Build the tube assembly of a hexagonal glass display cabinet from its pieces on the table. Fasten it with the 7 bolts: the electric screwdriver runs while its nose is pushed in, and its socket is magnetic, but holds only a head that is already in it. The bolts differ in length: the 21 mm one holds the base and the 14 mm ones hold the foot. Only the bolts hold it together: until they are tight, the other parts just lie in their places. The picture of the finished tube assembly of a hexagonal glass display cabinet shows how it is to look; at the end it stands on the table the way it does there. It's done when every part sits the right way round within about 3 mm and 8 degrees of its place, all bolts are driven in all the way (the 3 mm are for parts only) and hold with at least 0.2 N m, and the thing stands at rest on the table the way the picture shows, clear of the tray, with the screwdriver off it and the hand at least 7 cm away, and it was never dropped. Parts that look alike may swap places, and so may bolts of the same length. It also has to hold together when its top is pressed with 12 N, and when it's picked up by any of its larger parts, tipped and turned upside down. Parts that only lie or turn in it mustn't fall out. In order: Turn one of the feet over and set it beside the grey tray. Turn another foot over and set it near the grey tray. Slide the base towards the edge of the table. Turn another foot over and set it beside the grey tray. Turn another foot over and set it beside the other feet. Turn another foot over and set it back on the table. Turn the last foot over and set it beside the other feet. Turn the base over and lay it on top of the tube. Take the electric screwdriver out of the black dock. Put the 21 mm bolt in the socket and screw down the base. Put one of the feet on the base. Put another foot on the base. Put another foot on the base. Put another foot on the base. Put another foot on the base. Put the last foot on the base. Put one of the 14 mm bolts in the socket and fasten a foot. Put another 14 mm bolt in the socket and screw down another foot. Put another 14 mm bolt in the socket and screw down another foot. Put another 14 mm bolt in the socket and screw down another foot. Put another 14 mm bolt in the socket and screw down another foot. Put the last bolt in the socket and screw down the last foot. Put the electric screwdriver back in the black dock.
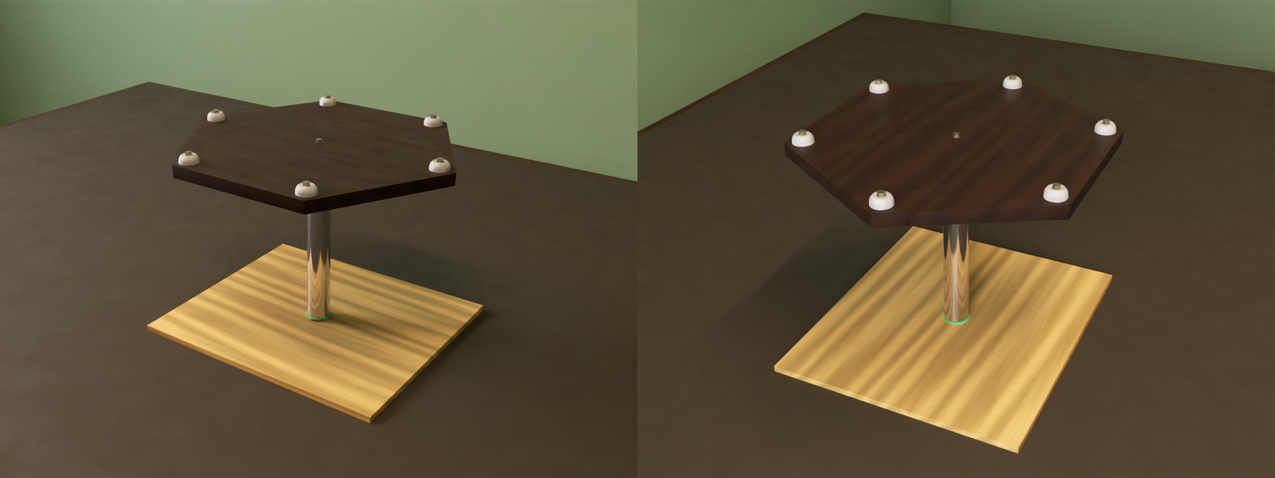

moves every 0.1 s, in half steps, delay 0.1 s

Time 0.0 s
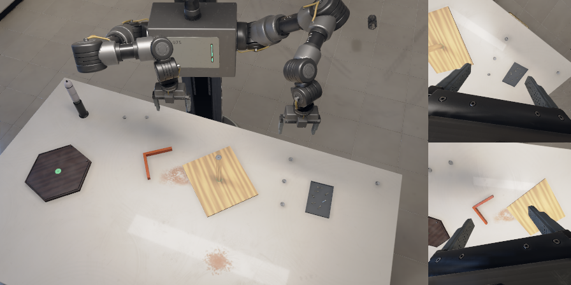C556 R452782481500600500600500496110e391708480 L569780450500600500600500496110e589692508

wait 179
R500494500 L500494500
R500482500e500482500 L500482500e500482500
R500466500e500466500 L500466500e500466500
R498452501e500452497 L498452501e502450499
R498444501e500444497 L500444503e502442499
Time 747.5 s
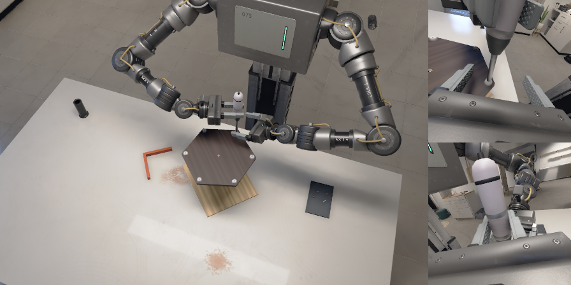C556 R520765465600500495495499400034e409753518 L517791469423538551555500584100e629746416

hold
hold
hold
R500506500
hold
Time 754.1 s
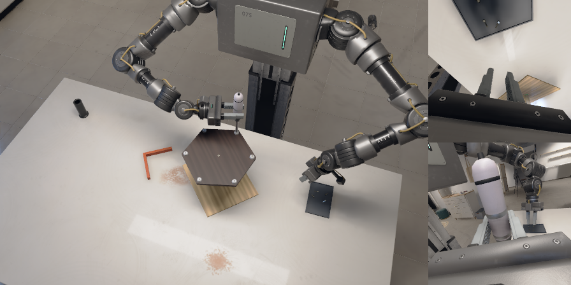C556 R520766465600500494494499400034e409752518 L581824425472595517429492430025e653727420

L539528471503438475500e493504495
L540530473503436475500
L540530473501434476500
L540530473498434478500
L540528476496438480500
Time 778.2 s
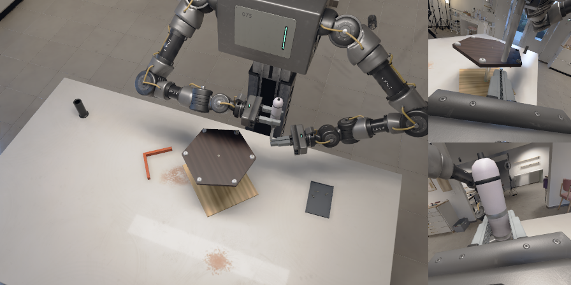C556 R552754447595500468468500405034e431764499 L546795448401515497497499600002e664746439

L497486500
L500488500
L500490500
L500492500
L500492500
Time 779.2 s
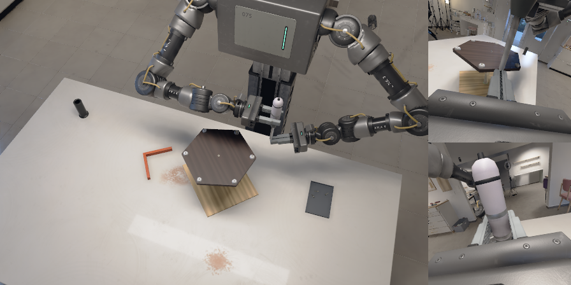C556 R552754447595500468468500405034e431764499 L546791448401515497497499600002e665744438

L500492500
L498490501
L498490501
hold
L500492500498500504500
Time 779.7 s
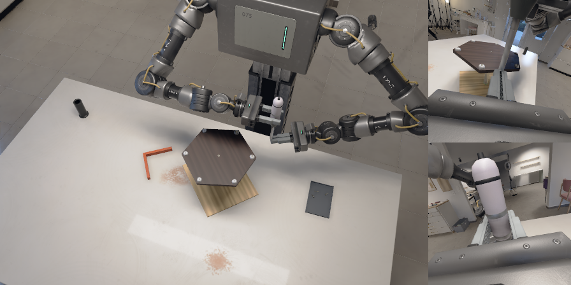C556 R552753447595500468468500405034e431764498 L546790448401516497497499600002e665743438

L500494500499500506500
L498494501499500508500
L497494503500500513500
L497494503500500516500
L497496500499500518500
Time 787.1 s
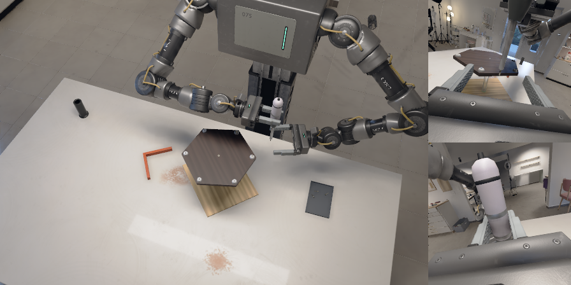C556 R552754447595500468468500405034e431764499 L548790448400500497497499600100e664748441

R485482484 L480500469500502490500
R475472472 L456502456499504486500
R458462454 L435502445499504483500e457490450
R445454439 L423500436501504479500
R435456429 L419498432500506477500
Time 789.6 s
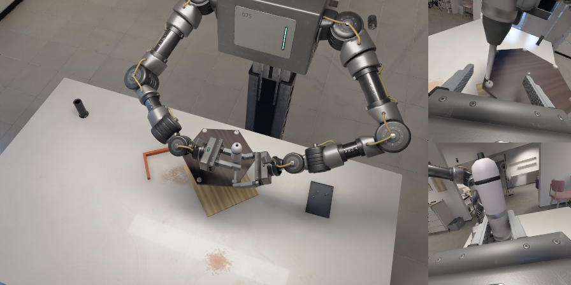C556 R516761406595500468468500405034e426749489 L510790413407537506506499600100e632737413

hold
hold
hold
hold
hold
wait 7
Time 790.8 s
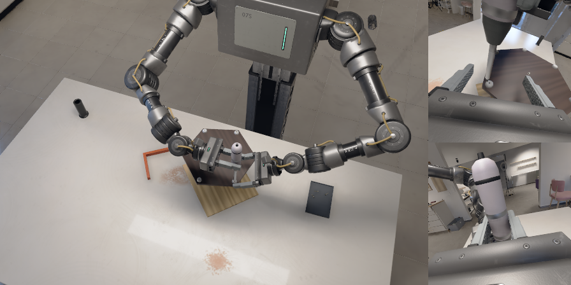C556 R517761406595500468468500405034e426749489 L510790413407537506506499600100e632737413

hold
hold
hold
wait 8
R499500506
R501502507
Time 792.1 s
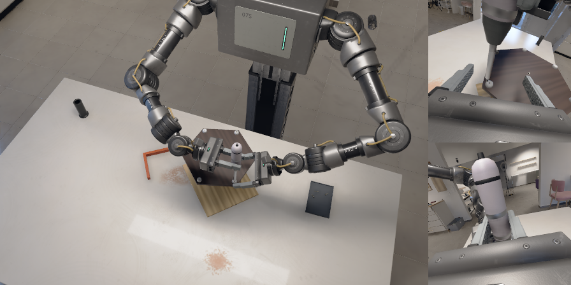C556 R517761406595500468468500405034e426749489 L510790413407537506506499600100e632737413

R499502508
R499502506
hold
hold
hold
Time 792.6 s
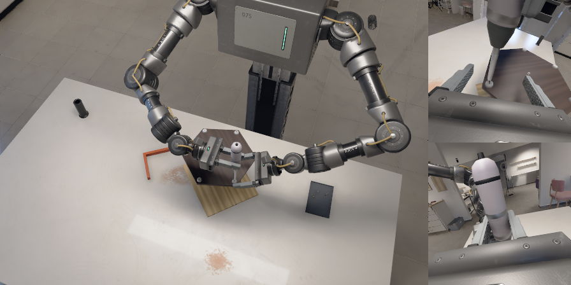C556 R516761408595500468468500405034e425750490 L510790413407537506506499600100e632737413

R501500502
R501502502
hold
R500502500
R500504500
hold
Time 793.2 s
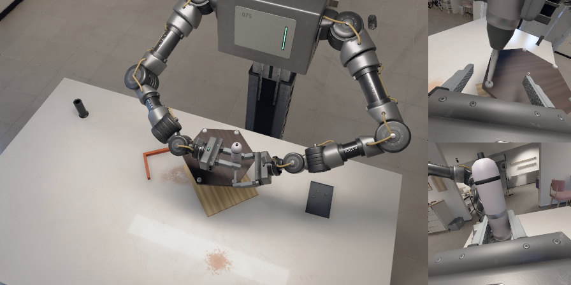C556 R517762408595500468468500405034e426750490 L510790413407537506506499600100e632737413

hold
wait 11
R498500501
R498496501
R500494503
hold
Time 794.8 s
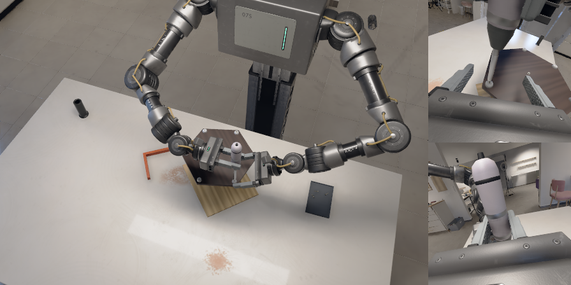C556 R516762408595500468468500405034e425750490 L510790413407537506506499600100e632737413

hold
R501498502
R500500500
R500502500
R500502500
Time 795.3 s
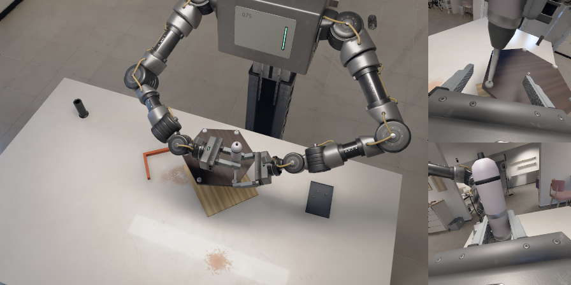C556 R516762408595500468468500405034e425750490 L510790413407537506506499600100e632737413

R500502503
hold
hold
R500498500
hold
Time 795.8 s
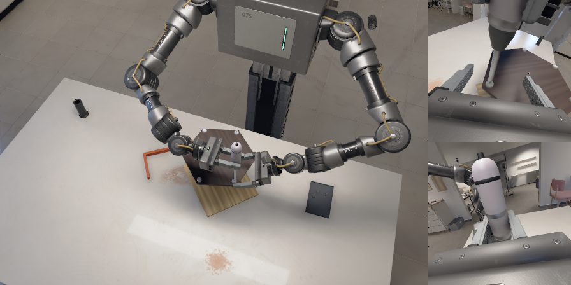C556 R516762408595500468468500405034e425750491 L510790413407537506506499600100e632737413

hold
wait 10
R500502500
R500504500
R500504500
R500502500
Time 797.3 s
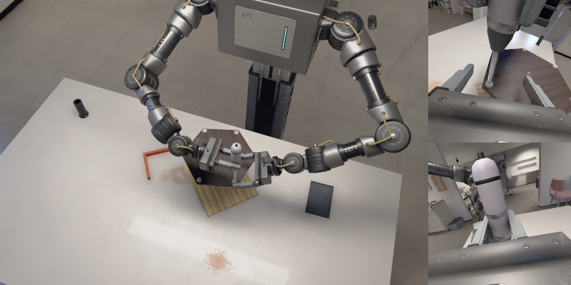C556 R516763408595500468468500405034e426750491 L510790413407537506506499600100e632737413

R500502500
R501502502
R501502502
hold
hold
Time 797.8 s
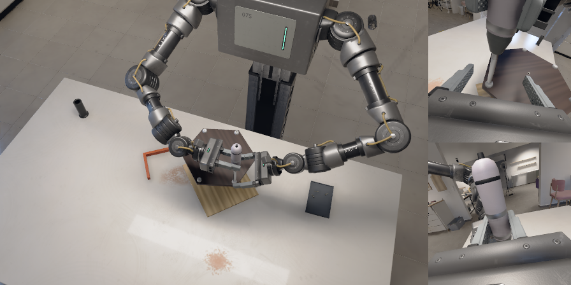C556 R516764408595500468468500405034e426751490 L510790413407537506506499600100e632737413

hold
hold
hold
hold
hold
hold
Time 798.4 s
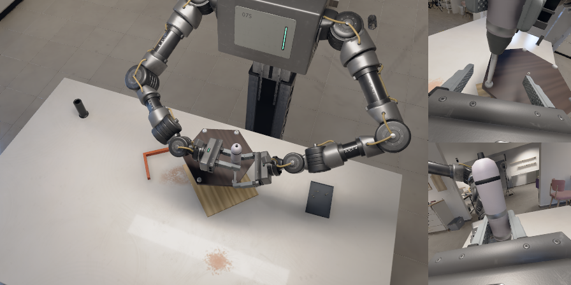C556 R516764408595500468468500405034e426751490 L510790413407537506506499600100e632737413

hold
hold
hold
hold
hold
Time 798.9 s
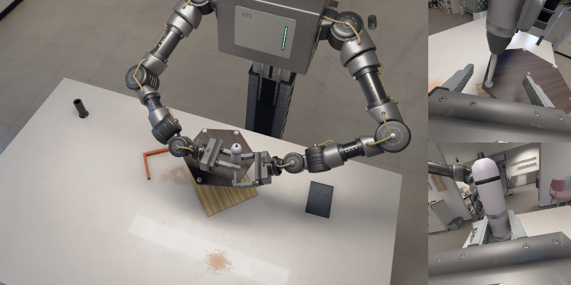C556 R516764408595500468468500405034e426751490 L510790414407537506506499600100e632737413

hold
hold
hold
hold
R497500500
hold
R496502498
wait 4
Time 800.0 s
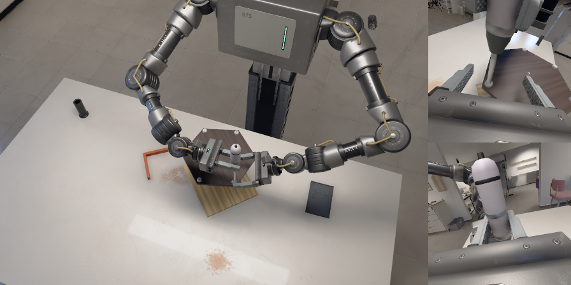C556 R516764408595500468468500405034e426751490 L510790414407537506506499600100e632737413

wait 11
R500498500
hold
hold
hold
hold
hold
hold
hold
hold
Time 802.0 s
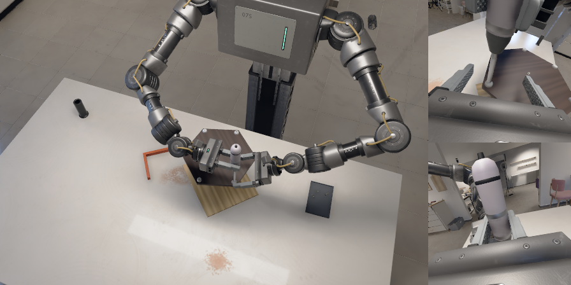C556 R516764407595500468468500405034e426750490 L510790413407537506506499600100e632737413

hold
hold
hold
hold
hold
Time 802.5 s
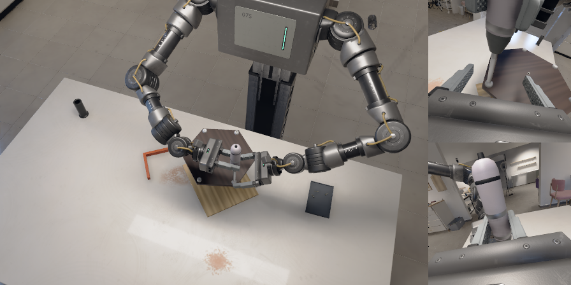C556 R516764407595500468468500405034e426750490 L510790413407537506506499600100e632737413

hold
R498502501
R498506501
R501510502
R501514502
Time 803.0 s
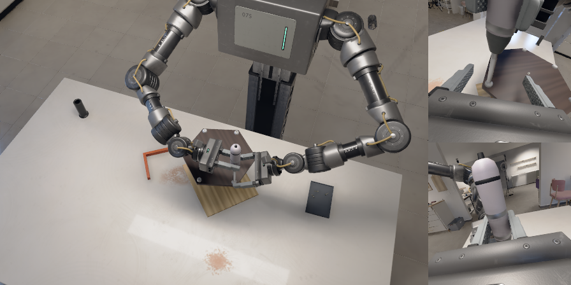C556 R516764407595500469469500405034e426751490 L510790413407537506506499600100e632737413

hold
R500508500
R500508500
hold
R500510500
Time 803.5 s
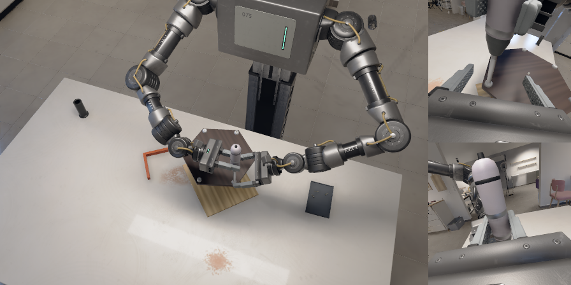C556 R516765408595500468468500405034e426751491 L510790414407537506506500600100e632737413

hold
hold
hold
R500510500
hold
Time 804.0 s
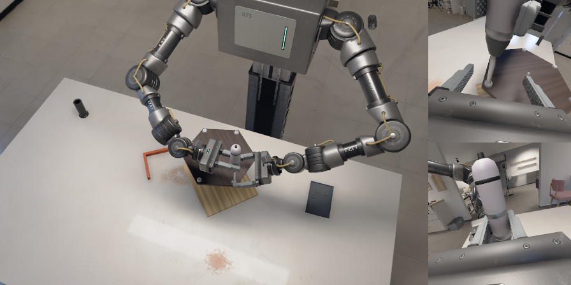C556 R516765408595500469469500405034e426751490 L510790414407537506506500600100e632737413

hold
hold
hold
hold
hold
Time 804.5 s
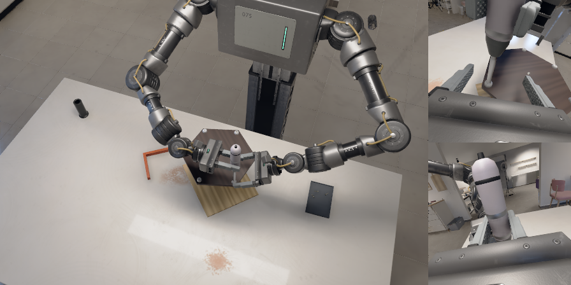C556 R516765408595500469469500405034e426751490 L510790414407537506506500600100e632737413

Re497494497
hold
R501510502
hold
hold
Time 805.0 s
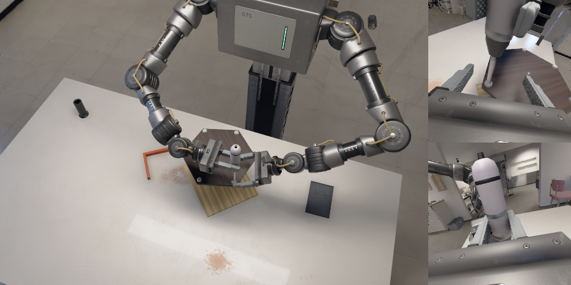C556 R516765408595500468468500405034e426750490 L510790414407537506506500600100e632737413

hold
R500510500
hold
hold
R500512500
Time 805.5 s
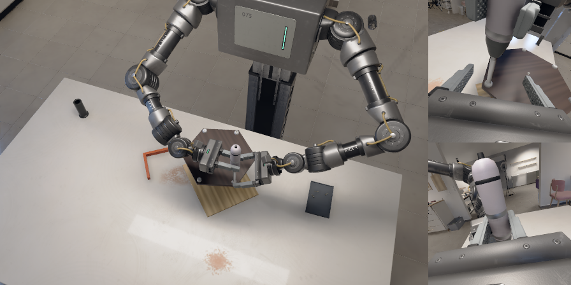C556 R516766408595500468468500405034e426750490 L510790414407537506506500600100e632737413

hold
hold
hold
hold
hold
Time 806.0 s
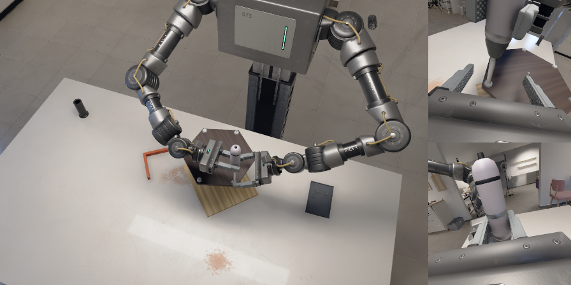C556 R516766408595500468468500405034e426750490 L510790414407537506506500600100e632737413

hold
hold
R501510502
hold
hold
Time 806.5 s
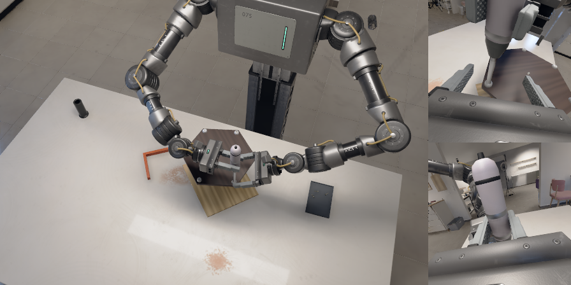C556 R516766408595500468468500405034e426750490 L510790414407537506506500600100e632737413

R500510500
hold
hold
R500510500
hold
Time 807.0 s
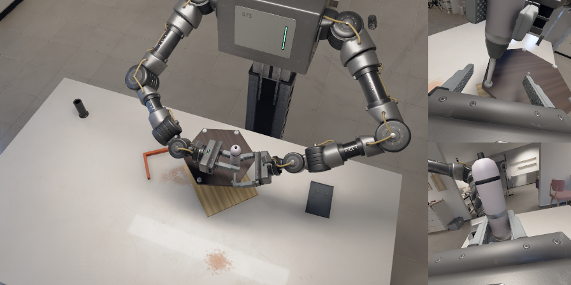C556 R516766408595500468468500405034e426750490 L510790414407537506506500600100e632737413

hold
R501510502
hold
hold
R500512500
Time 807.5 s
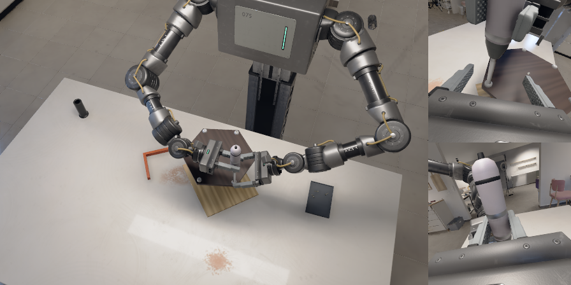C556 R516766408595500469469499405034e426750490 L510790414407537506506500600100e632737413

hold
L507498499
L519496498500500500460
L537488495500500500460
L556482496502500499460
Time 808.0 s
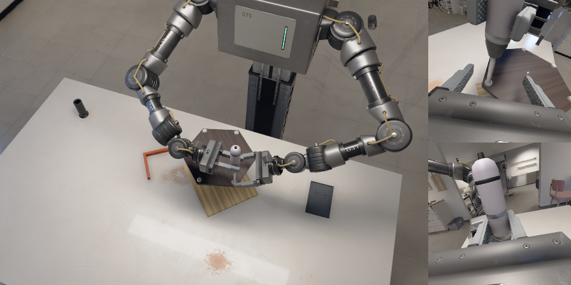C556 R516766408595499468468500405034e426750490 L512790414407537505506500600098e633736414

L570482497506498495460
L577488500514494492460
L572502501526488487467
L562520504536482481500
L555534504545476476500
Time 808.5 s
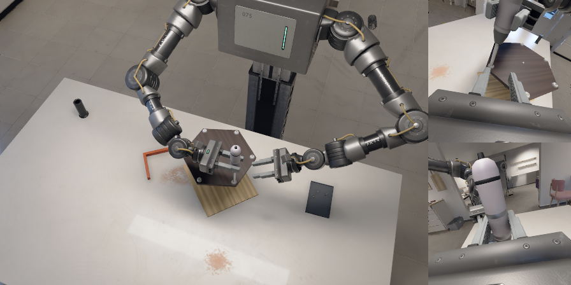C556 R516766408595500468468499405034e426750490 L528787413409541505501490600030e648730418

R500510500 L553544506550472473500e521480506
L551544505549468471500
L546542506547466472500
L548542508547464472500
L552544507546462471500
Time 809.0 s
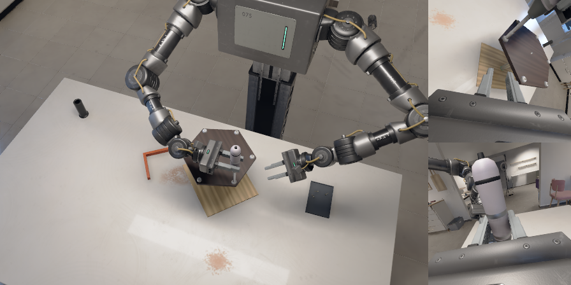C556 R516766408595500468468500405034e426750490 L542796415419559503471455585026e653726420

L552544507545460469500
L549542507541458472500
L549542507540456473500
L552544507539452471500
L555544507536450471500e497494497
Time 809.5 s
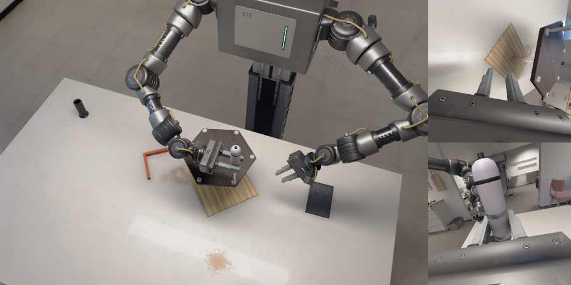C556 R516766408595500468468500405034e426750490 L555807417435576502434441547026e655725421

L556544509535448470500
L553542509531448472500
L550540508529448472500
R501512502 L552538507527446473500
L553540506524444473500
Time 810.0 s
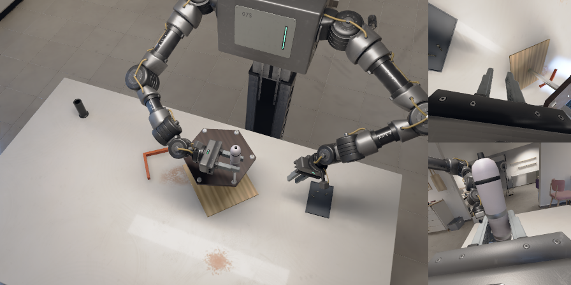C556 R516766408595500468468500405034e426750490 L568818419454589501411454496026e655725421

L552542507521444472500
L549542507519444472500
R500512500 L551540505514442473500e480510491
L553540509513440472500
L552540510511440473500
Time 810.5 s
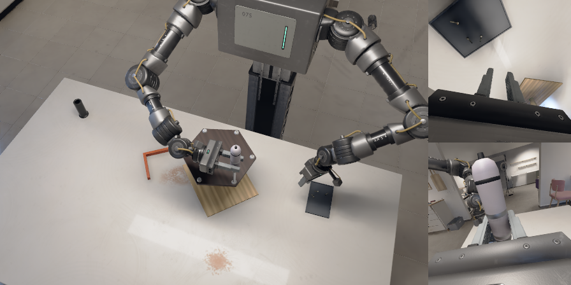C556 R516766408595500468468499405034e426750490 L581827421475597500418479446026e651727420

L549538509508442475500
L543538506504446476500
L542542504504452479500
L531544503502464483500
L521540501501478489500
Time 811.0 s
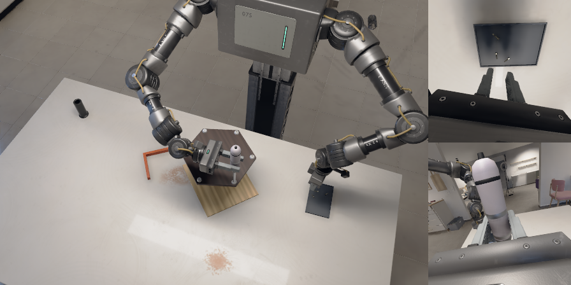C556 R516766408595500468468499405034e426750490 L593837423496600499451497413026e647733418

L508532501501490494500
R500510500 L503524500e490510498
L500514500
L499506498
hold
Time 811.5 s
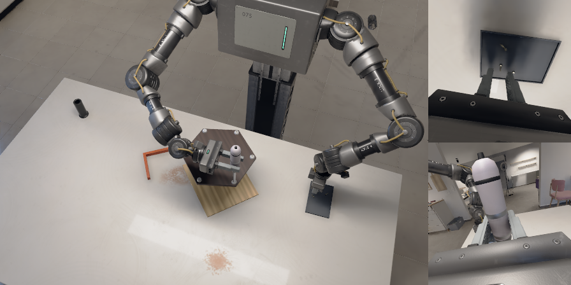C556 R516766408595500468468500405034e426750490 L596845424501600499460500408026e644737418

hold
hold
hold
hold
R501512502
hold
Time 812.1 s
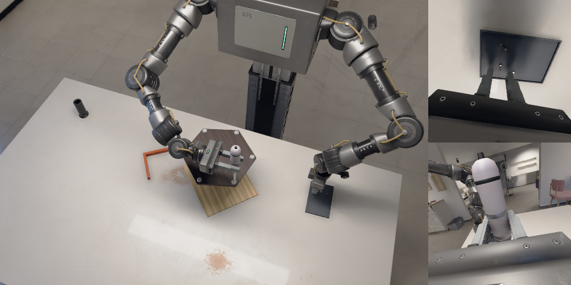C556 R516766408595500468468499405034e426750490 L596845424501600499460500408026e644737418

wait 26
L499500498500498500497
L502504499500486500500
L503508500500474500497
L503510500500478500497
L500508497
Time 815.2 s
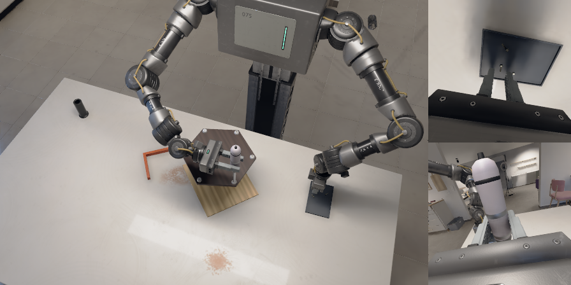C556 R516766408595500468468499405034e426751490 L596846424501600499468500405022e644737419

L499508498500498500497
L500510500
L500510500500500500497
L500510500
L499510498500500500497
